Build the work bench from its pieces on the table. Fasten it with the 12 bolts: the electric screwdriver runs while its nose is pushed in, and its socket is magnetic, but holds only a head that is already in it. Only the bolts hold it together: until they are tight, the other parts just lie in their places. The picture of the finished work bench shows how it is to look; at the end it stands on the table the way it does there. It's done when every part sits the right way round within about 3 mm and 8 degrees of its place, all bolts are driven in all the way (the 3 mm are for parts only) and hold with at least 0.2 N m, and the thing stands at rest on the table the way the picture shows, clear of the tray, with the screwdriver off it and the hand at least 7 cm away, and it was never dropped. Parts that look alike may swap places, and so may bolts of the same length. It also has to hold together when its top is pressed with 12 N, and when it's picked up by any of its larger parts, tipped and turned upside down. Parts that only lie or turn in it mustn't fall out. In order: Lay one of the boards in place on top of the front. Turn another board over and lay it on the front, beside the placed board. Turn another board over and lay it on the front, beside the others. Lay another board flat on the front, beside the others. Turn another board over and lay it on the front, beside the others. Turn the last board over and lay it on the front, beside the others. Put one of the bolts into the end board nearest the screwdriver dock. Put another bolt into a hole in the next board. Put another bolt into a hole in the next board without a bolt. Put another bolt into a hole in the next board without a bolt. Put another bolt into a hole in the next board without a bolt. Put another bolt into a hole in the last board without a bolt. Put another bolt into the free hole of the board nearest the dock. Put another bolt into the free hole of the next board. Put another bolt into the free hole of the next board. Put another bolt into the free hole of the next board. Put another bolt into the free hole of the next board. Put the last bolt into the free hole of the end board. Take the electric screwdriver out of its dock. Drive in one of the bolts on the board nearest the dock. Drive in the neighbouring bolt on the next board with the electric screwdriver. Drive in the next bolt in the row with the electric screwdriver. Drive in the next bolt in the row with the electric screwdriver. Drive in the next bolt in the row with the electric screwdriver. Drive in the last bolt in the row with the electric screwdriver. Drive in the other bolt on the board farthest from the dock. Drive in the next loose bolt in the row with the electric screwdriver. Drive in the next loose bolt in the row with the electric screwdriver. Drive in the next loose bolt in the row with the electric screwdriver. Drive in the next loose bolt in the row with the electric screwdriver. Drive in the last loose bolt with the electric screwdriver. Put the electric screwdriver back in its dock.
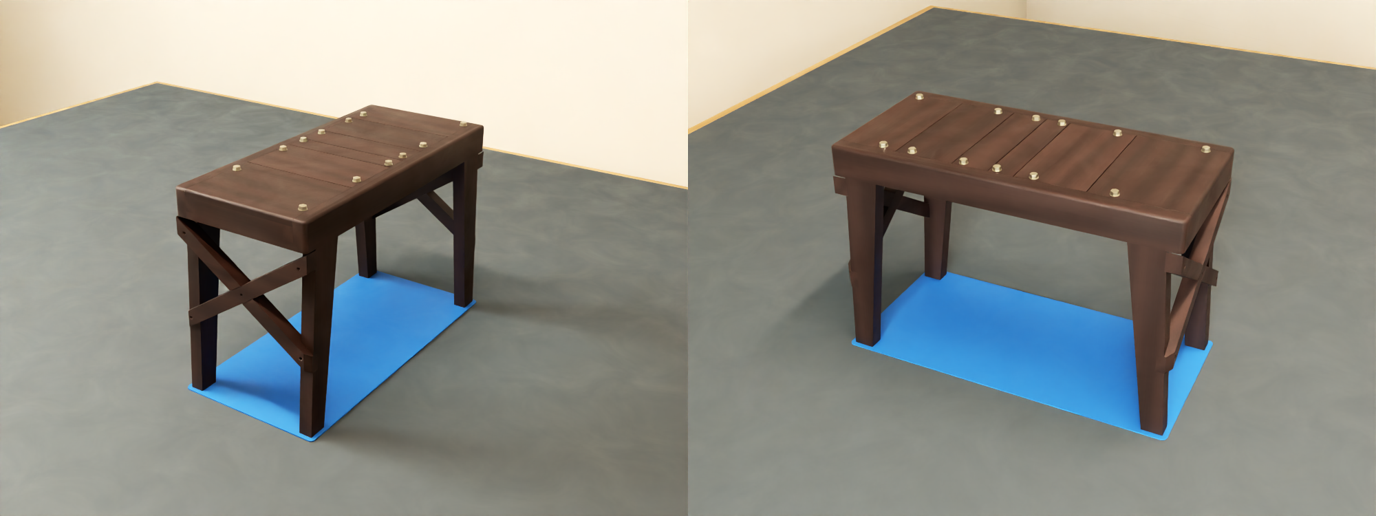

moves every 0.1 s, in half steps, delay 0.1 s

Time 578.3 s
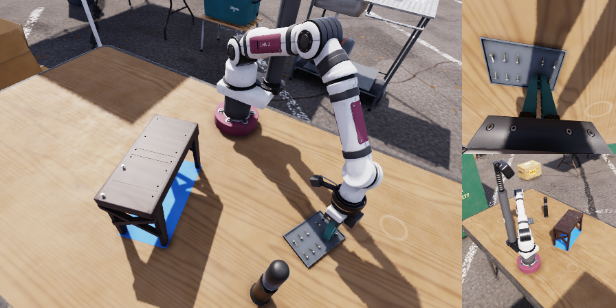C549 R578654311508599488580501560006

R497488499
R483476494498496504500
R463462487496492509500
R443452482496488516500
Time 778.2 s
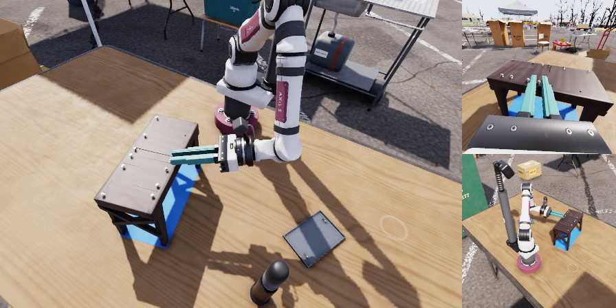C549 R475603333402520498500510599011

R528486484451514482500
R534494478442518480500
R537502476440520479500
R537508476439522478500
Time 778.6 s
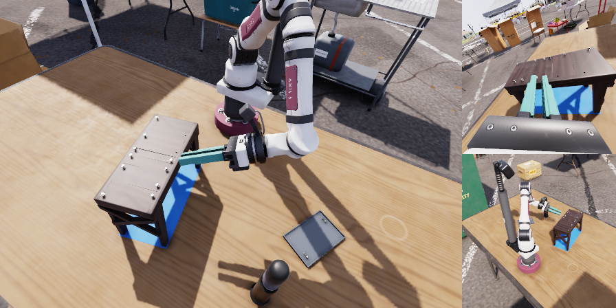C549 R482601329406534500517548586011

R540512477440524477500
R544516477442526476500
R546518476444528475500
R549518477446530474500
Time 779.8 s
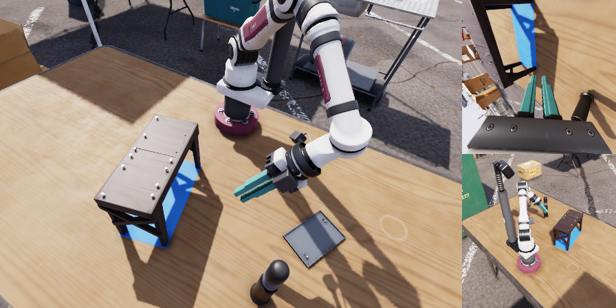C549 R515615316436577497573559464011

R567534492464554470500
R571534491466556469500
R569536492469558470500
R566536494474558471500
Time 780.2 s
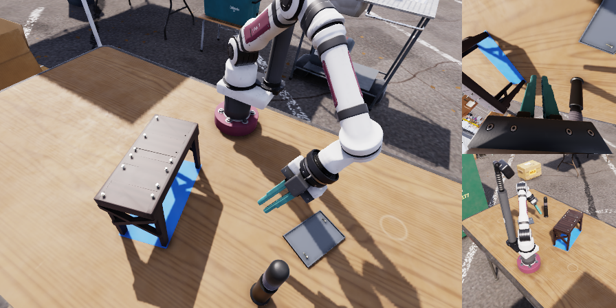C549 R532623314456590498554525420011

R565534497478558473500
R565536502481560474500
R567536505482560473500
R567534508487560473500
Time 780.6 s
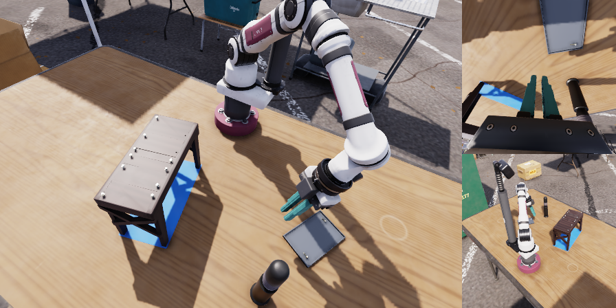C549 R546630314473596500515504401011

R567534508491562475500
R568534510494564478500
R565534513497566479500
R564532514499566478500
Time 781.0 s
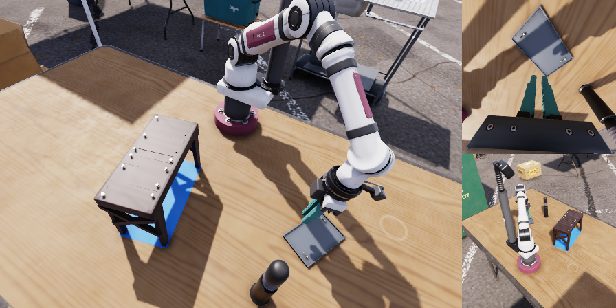C549 R561638316490599504467500406011

R562532515501564481500
R559530515503564482500
R554526518506562483500
R544524516506554487500
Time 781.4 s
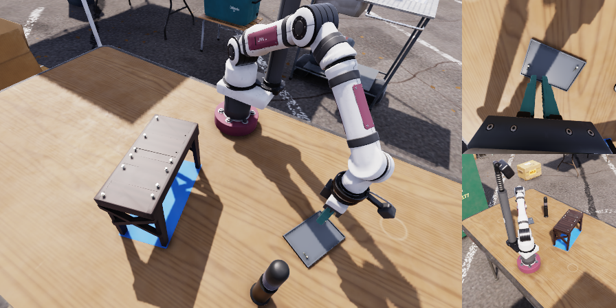C549 R574644319506600507427509433011

R530526513504538491500
R518524508503522494500
R508518502
R503512501
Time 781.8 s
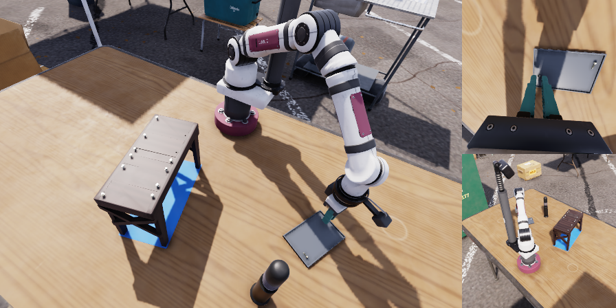C549 R579648320512599508416514448011

hold
R500502500
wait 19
R500502500
R501506502
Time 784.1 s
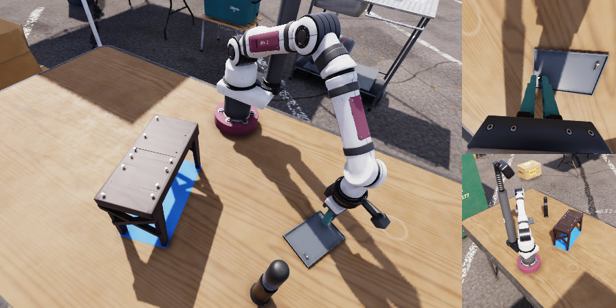C549 R579649320512599508416514448011

R503510501
R503512501
R503514501
R501514502
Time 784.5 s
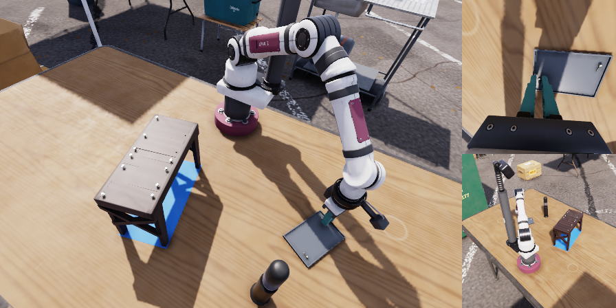C549 R580652321512599508416514448011

R500510500
R500508500
hold
hold
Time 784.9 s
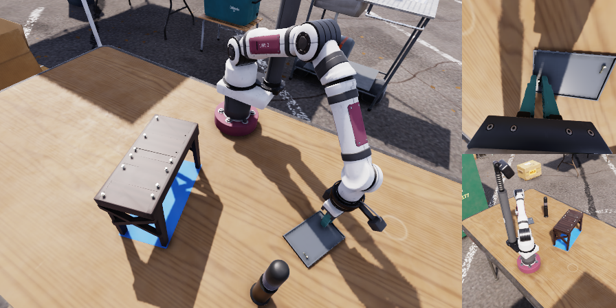C549 R580654321512599508416514448011

R500502500500500500496
hold
R500502500500500500496
R498504501500500500497
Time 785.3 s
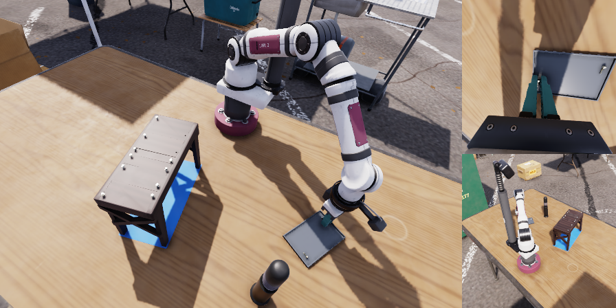C549 R580654321512599508416514448006

hold
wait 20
R500500500
R498494501500498500500
R493486500498490501500
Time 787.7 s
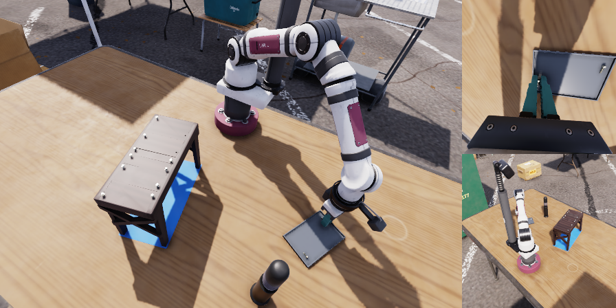C549 R580653321512599508416514448006

R481478495496476505500
R467474491496462509500
R456472488495450512500
R446472487496442514500
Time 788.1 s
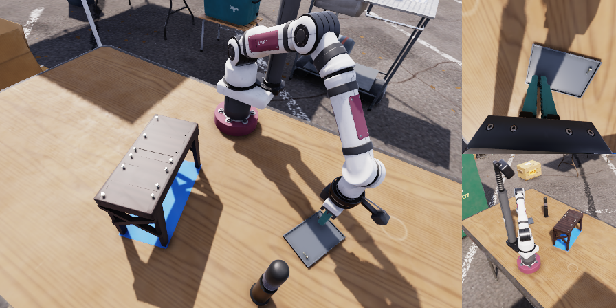C549 R574649319506600507429509430006

R439468486498438517500
R432464486499434519500
R430462487500434521500
R428464491503434521500
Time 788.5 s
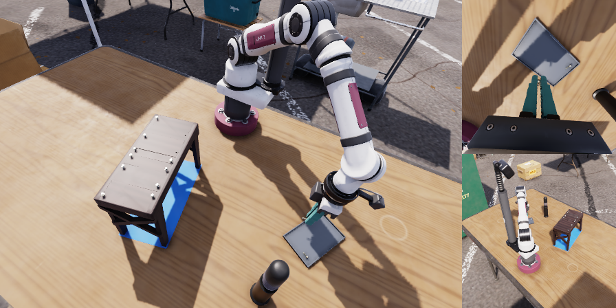C549 R561641317492600504469501405006

R427462493508434523500
R429460497511438524500
R431460500511440524500
R431458500514442524500
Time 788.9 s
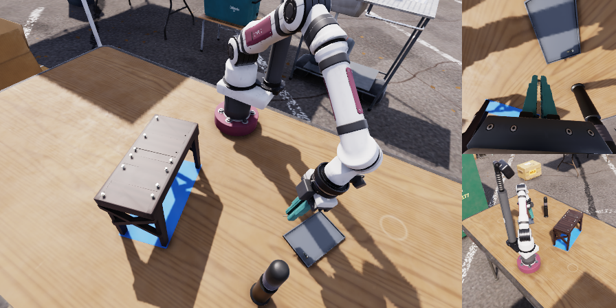C549 R545633316475597501517506402006

R429458501519442526500
R429460504522440527500
R431462508525442527500
R433462511528444528500
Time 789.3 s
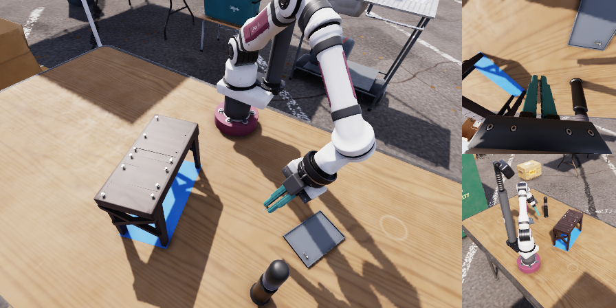C549 R528623316456590499559528424006

R434460513530446529500
R435460514533448529500
R438462517535452528500
R441464518537454529500
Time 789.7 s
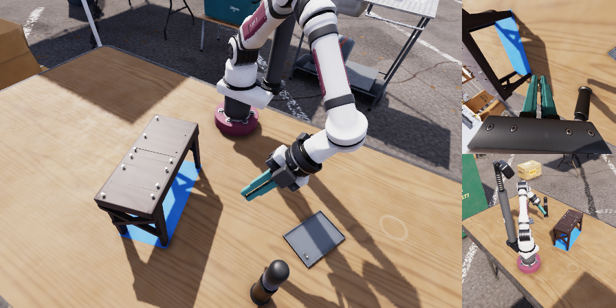C549 R515615319441581498573552456006

R442464519542454529500
R441464522544456528500
R441468522546458529500
R444470523549460529500
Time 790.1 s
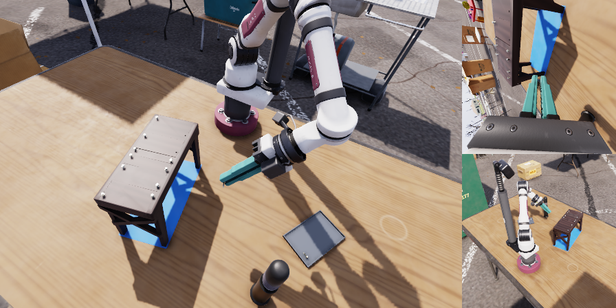C549 R501607324425566499566575507006

R447470524551464528500
R450472526553466527500
R455474526552468526500
R458476524553472525500
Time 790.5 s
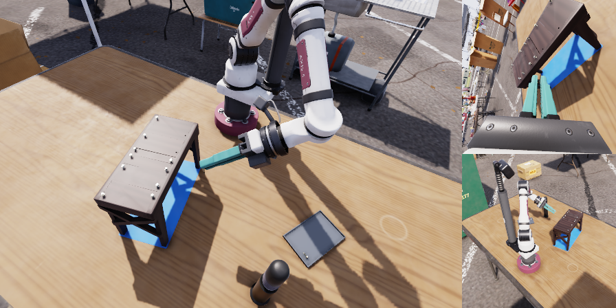C549 R490601329414551499543574552006

R459480526556474525500
R460482527559474526500
R463486528559476526500
R468492528560478523500
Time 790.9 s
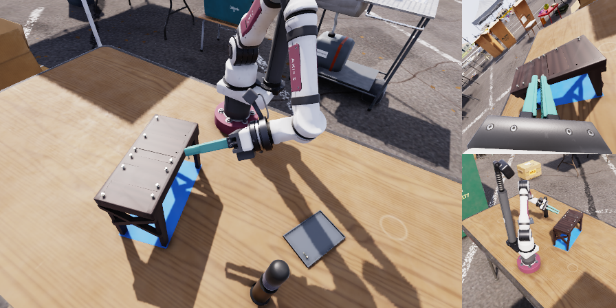C549 R482597334407536500521553582006

R469496527561480522500
R473502522558484520500
R479510516547488517500
R488516511533490513500
